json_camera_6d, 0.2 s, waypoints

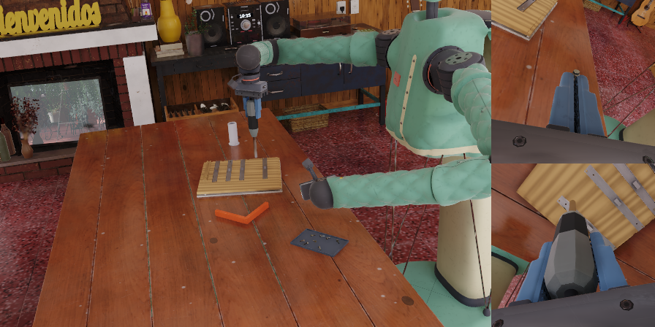R 27 -178 2014, 8 92 39, -82 -16 54, 34. L 219 61 1753, 0 -11 99, 96 -26 -2, 2. Camera 1659, -8 -92 -39
{"right": {"position": [0.027, -0.178, 2.014], "rotation": [-0.560, 0.369, -0.742, -0.824, -0.158, 0.543], "gripper": 0.034}, "left": {"position": [0.219, 0.061, 1.753], "rotation": [-0.266, -0.958, -0.106, 0.964, -0.265, -0.025], "gripper": 0.002}}

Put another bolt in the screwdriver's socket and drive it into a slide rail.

{"right": {"position": [0.050, -0.175, 1.974], "rotation": [-0.560, 0.367, -0.743, -0.825, -0.157, 0.544], "gripper": 0.000}, "left": {"position": [0.216, 0.048, 1.763], "rotation": [-0.112, -0.967, -0.229, 0.994, -0.110, -0.018], "gripper": 0.000}}
